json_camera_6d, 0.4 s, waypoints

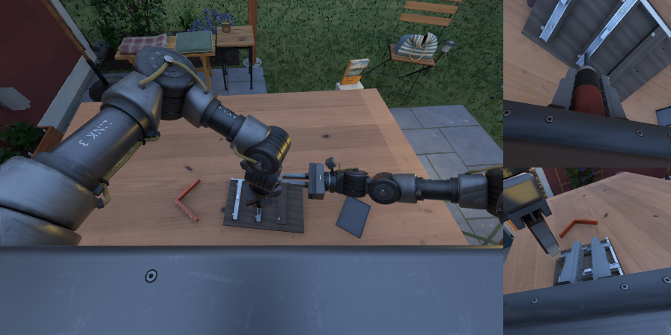R 116 40 651, -96 -4 26, 17 -85 50, 13. L 28 116 646, 0 49 87, 94 -30 17, 31. Base. Head 0 60. Camera 765, 0 -50 -87
{"right": {"position": [0.116, 0.040, 0.651], "rotation": [-0.205, -0.522, -0.828, 0.168, -0.852, 0.495], "gripper": 0.013}, "left": {"position": [0.028, 0.116, 0.646], "rotation": [-0.344, -0.818, 0.462, 0.939, -0.298, 0.171], "gripper": 0.031}, "base": [0.000, 0.000, 0.000], "head": [-0.001, 1.048]}

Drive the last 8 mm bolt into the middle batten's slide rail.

{"right": {"position": [0.116, 0.039, 0.651], "rotation": [-0.202, -0.522, -0.829, 0.168, -0.852, 0.496], "gripper": 0.013}, "left": {"position": [0.027, 0.119, 0.650], "rotation": [-0.344, -0.817, 0.462, 0.939, -0.298, 0.173], "gripper": 0.010}, "base": [0.000, 0.000, 0.000], "head": [0.001, 1.046]}
